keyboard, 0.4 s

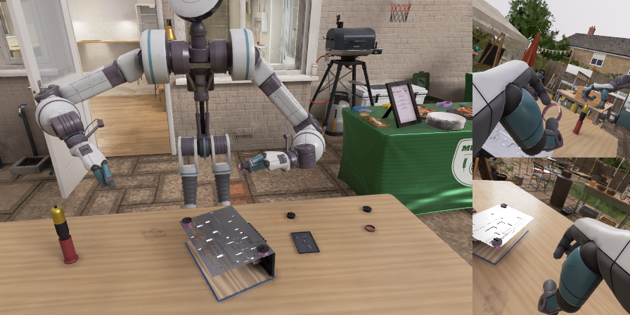R -432 525 916, 28 96 3, 53 -13 -84, 28, tips 24 24 133, 25 92 135, 9 55 93. L 19 505 1001, -92 38 6, 25 45 86, 16, tips 25 -32 134, 26 -82 136, 9 -55 79. Base. Camera 782, 0 42 91, 100 1 0

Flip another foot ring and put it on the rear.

R> d67 r22 w7 i1 q1 l16 L> a36 r25 s13 q3 j6 x15
